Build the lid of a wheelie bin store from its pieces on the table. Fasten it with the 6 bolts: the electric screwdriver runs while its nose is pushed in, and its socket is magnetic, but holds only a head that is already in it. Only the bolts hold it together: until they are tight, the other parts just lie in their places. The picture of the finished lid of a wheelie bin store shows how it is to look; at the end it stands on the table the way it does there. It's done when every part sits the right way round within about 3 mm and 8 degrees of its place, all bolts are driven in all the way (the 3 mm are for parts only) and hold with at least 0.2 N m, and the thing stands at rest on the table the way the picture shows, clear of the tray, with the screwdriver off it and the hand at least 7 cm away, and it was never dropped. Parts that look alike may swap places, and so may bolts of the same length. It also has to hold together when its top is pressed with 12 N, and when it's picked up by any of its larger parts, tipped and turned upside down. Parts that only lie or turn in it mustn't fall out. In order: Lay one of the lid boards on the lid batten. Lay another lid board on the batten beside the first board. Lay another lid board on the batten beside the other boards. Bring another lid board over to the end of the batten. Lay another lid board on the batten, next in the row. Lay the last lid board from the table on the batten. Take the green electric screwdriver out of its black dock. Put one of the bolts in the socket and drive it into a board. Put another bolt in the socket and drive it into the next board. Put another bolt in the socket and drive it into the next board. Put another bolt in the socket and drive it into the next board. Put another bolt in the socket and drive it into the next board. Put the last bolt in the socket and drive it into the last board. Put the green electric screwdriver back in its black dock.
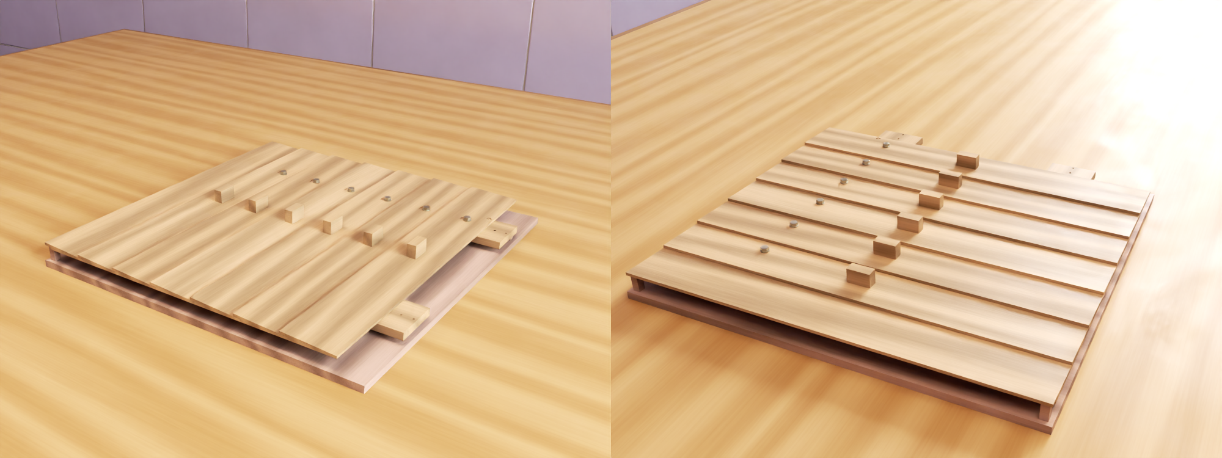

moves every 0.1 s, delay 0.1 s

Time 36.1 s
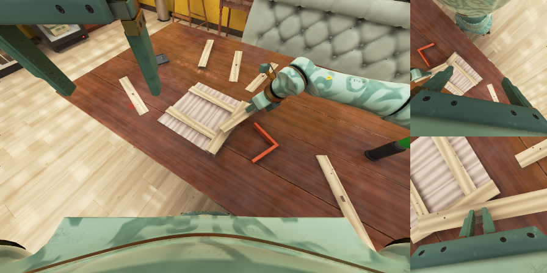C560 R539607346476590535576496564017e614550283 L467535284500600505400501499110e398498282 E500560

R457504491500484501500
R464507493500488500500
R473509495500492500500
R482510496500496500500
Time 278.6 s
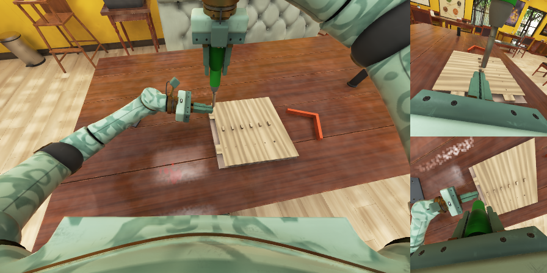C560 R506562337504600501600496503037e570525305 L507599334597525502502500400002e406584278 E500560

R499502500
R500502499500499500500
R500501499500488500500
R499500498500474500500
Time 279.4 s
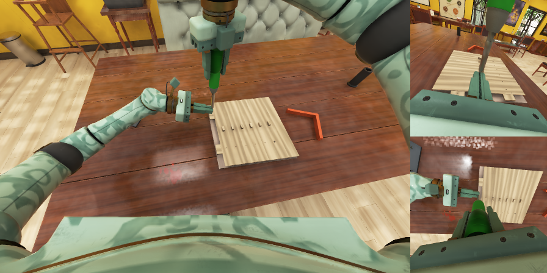C560 R504563337501600503585497552037e570524305 L507599334597525502502500400002e405584278 E500560

R499500500500466500500 L500498499
R498499498501465500500
R500499498501465501500
R501500499500466501500
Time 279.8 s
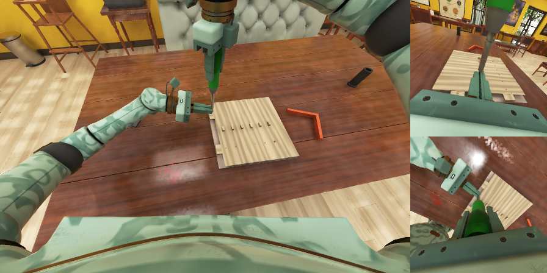C560 R502563336500600504547497588037e570520305 L507599334597525502502500400002e405584278 E500560

R501501499499466500500
R500501500500465500500e500499500
R500501499500465500500
R500501499500467500500
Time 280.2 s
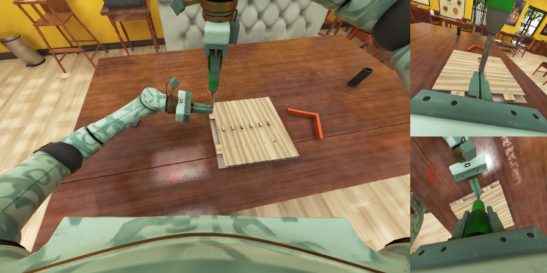C560 R502563334498600502497498600037e570518304 L507599333597526502502500400002e405584278 E500560

R500501499500477500500
hold
R500500499500498501500
hold
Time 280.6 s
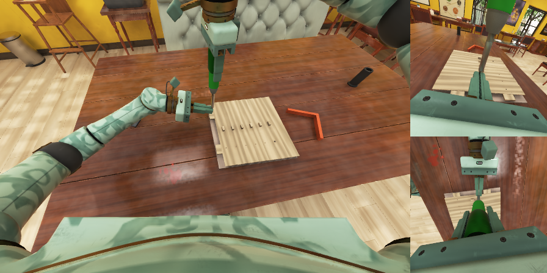C560 R502563333497600501471498596037e570516304 L507599333597526502502500400002e405584278 E500560

hold
R500501499500501500500
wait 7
R500499499
R500497499
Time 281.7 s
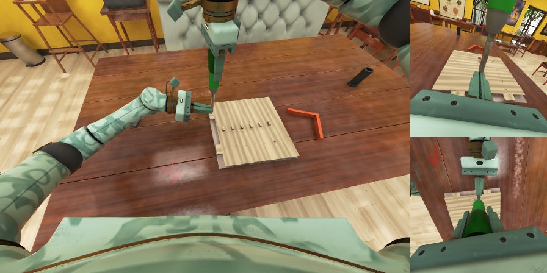C560 R502563333497600501470498595037e571516304 L508599333597526502502500400002e405584278 E500560

R500497499
R500499500
R500500500500511500500
R501500499500525500500
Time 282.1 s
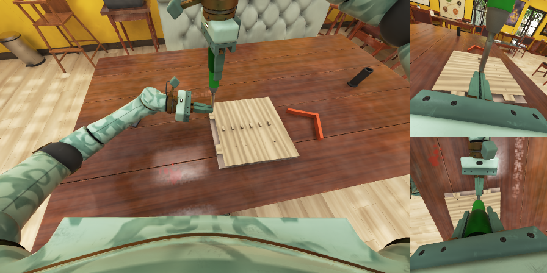C560 R502563333497600501472498596037e570516304 L508599333597525502502500400002e405584278 E500560

R501500499500533500500
R500500500500535500500
R499500500500535500500
R499500499501535499500
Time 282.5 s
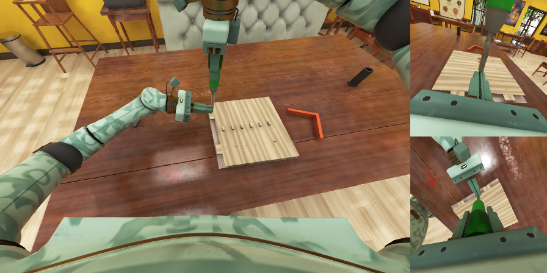C560 R502563335498600502520498598037e570518304 L508599333597525502502500400002e405584278 E500560

R500499498501535499500e500509502
R501499498500534500500 Le499497502
R501500499500535500500 L500499500500500499500
R500500500500535500500
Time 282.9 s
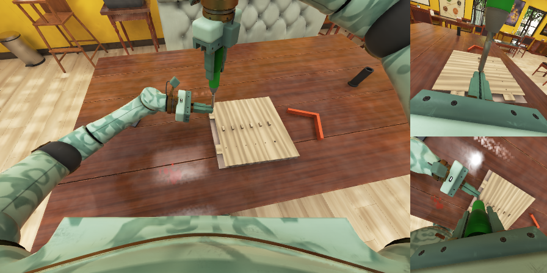C560 R503563337500600503566497575037e570521304 L507599333597525502502500400002e405584278 E500560

R500501499500534500500
R499500499500535500500
R499500499500535500500
R499500498500534500500
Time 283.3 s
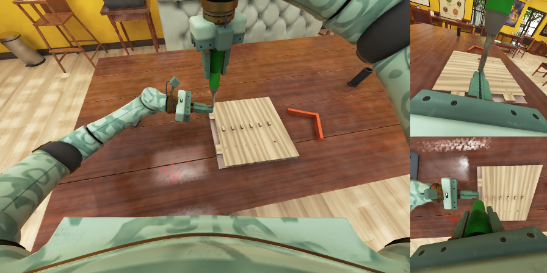C560 R505564338503600503595496531037e570523305 L508599334597525502502500400001e405584278 E500560

R500500499500524500500
hold
R500499499500502500500 L500498499
hold
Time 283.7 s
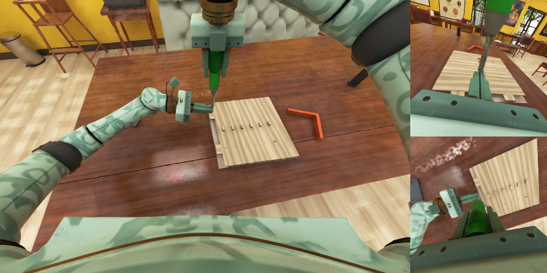C560 R506564338504600502600496504037e569525305 L508599334597525502502500400001e405584278 E500560

hold
hold
hold
hold
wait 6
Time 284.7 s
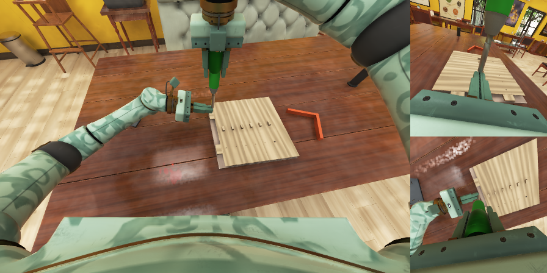C560 R506564338504600502600496504037e569525305 L507599333597525502502500400001e405584278 E500560

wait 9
R500497499
L500500499500500500515
R500497499 L500500499500500501507
hold
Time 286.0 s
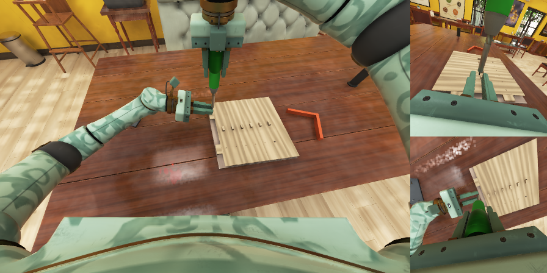C560 R506564338504600502600496504037e569525305 L508599333597525502502500400016e405584278 E500560

hold
hold
R500498499
R500497499
R500494499
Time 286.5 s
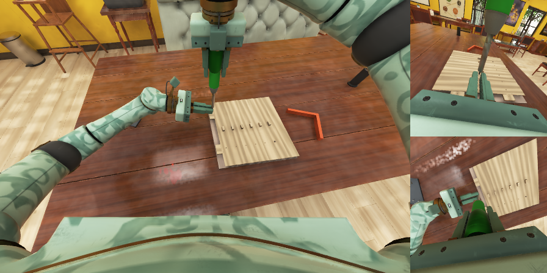C560 R506563338504600502600496504037e569525305 L508599333597525502502500400006e405583279 E500560

R501491499
R505488497500498500500
R511489494500494500500e510497498 L499500500499500500500
R520494489500489500500 L495501501497499503500
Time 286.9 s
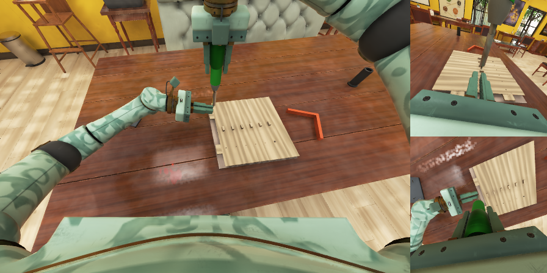C560 R507560337504600502600496506037e570523305 L507599333597525502502500400006e405583279 E500560

R529501485500485500500 L487502503492498507500
R538510482499481500500 L476503506486496512500
R543516480499477500500 L466506509481493516500
R544518478499476500500 L458507512477489520500
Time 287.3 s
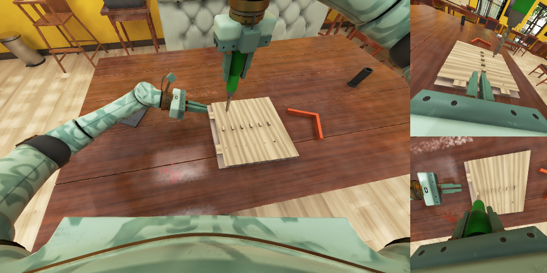C560 R520562331503600503595497530037e583524303 L500600336593537502508485402006e401579280 E500560

R544517477499476500500 L452507514474486523500
R545515477499477500500 L449507515474483524500
R545515479500477500500 L448508516475481524500
R544516479500478500500 L449509516477480524500
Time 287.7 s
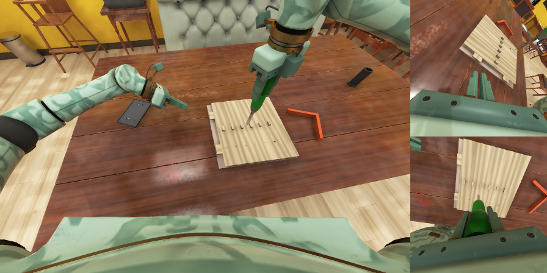C560 R538570322501600504579497561037e603528294 L479605342575566501539457418006e392564283 E500560

R541516480499480500500 L448509516479478525500
R533515483499485499500 L448508516482475525500
R524513488500490499500 L447507516484474525500
R514509493500495500500 L447507515486473524500
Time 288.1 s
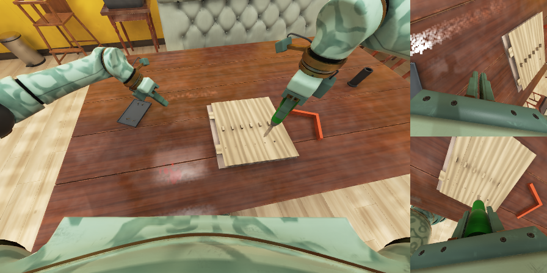C560 R553577314500600504560497580037e618531281 L457609350548588500577457453006e390552286 E500560

R507505496 L448506515489472524500
L449506515492472524500
R500499499 L451507514494474522500
L458510512496479518500
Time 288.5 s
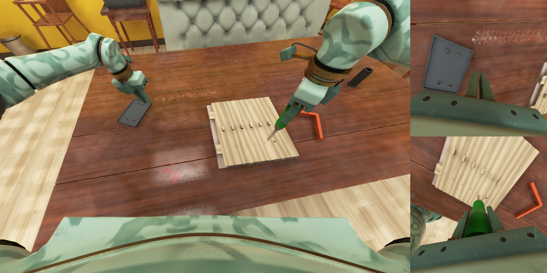C560 R556580312500600503558497581037e622533277 L434612357517599498598483496006e392544290 E500560

L467513509498485513500
R500499500500499500500 L477515507499492508500
L485515505500497504500
R500498499 L492511503500499502500
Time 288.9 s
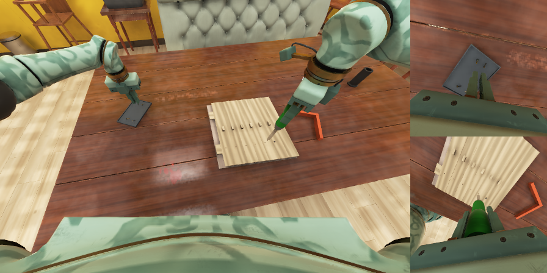C560 R556580313500600503558497582037e622533277 L420618361502600496599499515006e396544292 E500560

L496506501
L498502500
hold
hold
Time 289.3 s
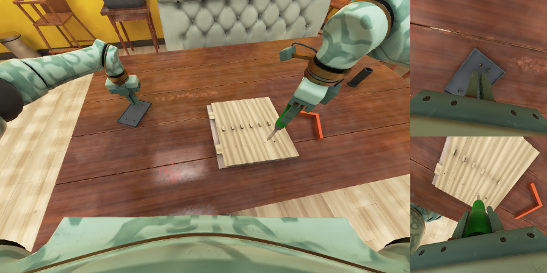C560 R556580313500600503558497582037e622533277 L418621361501600496599500516006e398546293 E500560

hold
hold
hold
hold
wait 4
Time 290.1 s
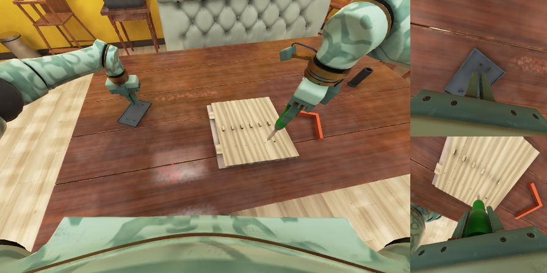C560 R556580313500600503558497582037e622533277 L418621361501600496599500516006e398546293 E500560

hold
hold
hold
hold
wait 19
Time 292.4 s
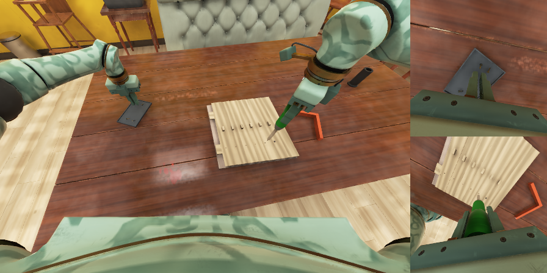C560 R556580313500600503558497582037e622533277 L418621361501600496599500516006e398546293 E500560

hold
hold
hold
hold
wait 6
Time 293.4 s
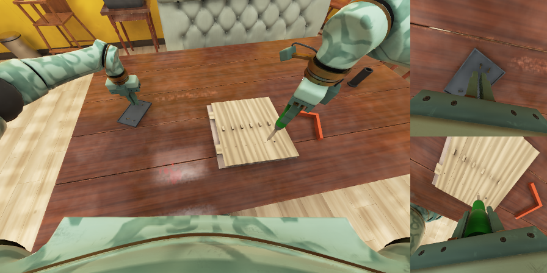C560 R556580313500600503558497582037e622533277 L418621361501600496599500516006e398546293 E500560

hold
hold
hold
hold
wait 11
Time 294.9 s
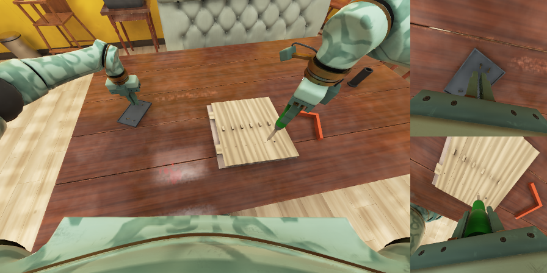C560 R556580313500600503558497582037e622533277 L418621361501600496599500516006e398546293 E500560

R500501500 L500501501
R499506500 L500505502
R499510500 L500508503500501500500
R499511500 L500510503
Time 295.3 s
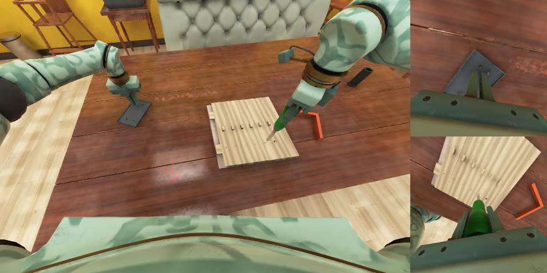C560 R555582313500600503558498582037e622533277 L418622362501600496599500516006e399546293 E500560

R500509499 L500509502
R500506499 L501507501
R501502500 L501504500
R502500500
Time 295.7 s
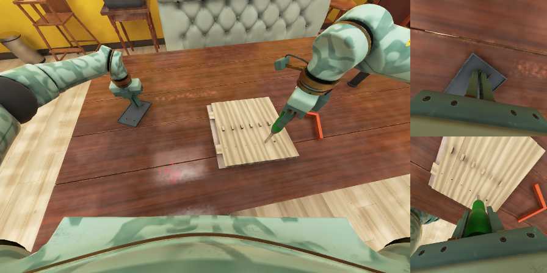C560 R555586313500600503558497582037e622536277 L419626363500600496599500515006e401549294 E500560

R501499500 L500501500500500500494
R498499500
R497498499
R499498497
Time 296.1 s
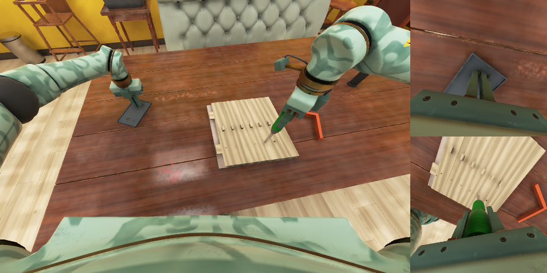C560 R555586313500600503558498582037e622536277 L419626363500600496599500515006e402549295 E500560

R501499497
R502499501
R501499502
R497499501
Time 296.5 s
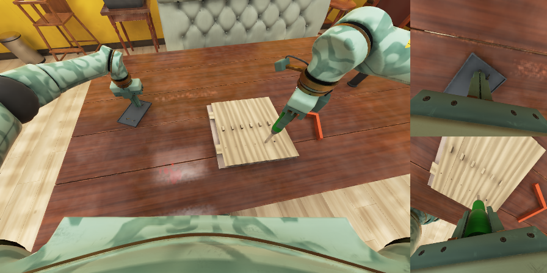C560 R556586313500600503558498582037e622536276 L419626363500600496599500515001e401549295 E500560

L499501499
R500499499
R502499499
hold
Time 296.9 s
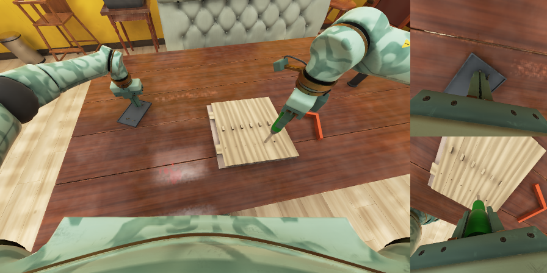C560 R555587313500600503558497582037e622536277 L419626363501600496599500515002e401549295 E500560

hold
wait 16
R499499499
R499501499
R499502499
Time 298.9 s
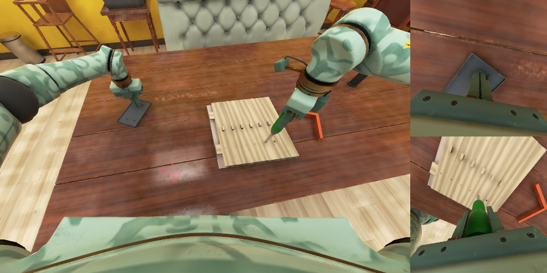C560 R555587313500600503558497582037e622536277 L419626363501600496599500515002e401549295 E500560

R500503499
hold
hold
R500502500
